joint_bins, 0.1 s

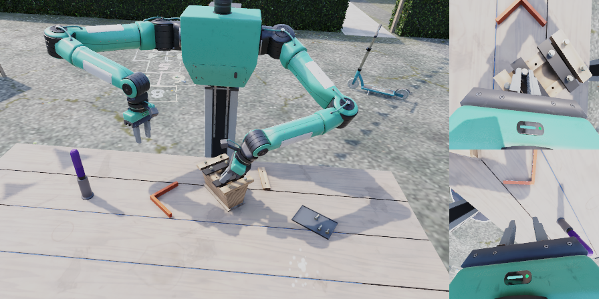R joints 96 56 -105 122 -92 80 5, 483 -250 1011, 0 0 -100, 87 -50 0, 37. L joints 60 38 -79 100 -94 62 138, 546 60 896, -7 -51 -86, -99 11 1, 14. Torso joints 708. Base. Camera 1412 95 1659, -81 -4 -59, -7 100 4

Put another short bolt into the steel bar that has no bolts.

128 128 128 128 128 128 128 86 128 128 128 128 128 128 128 0 128 128 128 128
